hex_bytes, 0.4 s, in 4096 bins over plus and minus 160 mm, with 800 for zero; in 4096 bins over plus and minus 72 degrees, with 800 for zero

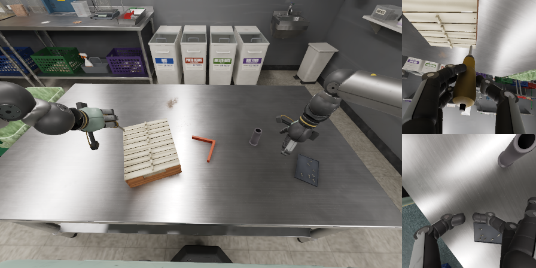R 345 542 391, -21 98 -7, 46 16 87, 11, tips 0 -15 129, 23 103 129, 0 13 130, -23 100 132. L -367 419 437, -9 70 71, -98 8 -20, 31, tips 0 20 144, 23 -14 144, 0 -28 146, -23 -17 145. Base. Camera 679, 0 75 66, 100 0 0

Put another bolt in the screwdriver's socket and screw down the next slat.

42298787B7937B194AE8F8008008008008008008008008008008008008248358367E48047FBDFA800800800800800800800800800800800800800800800
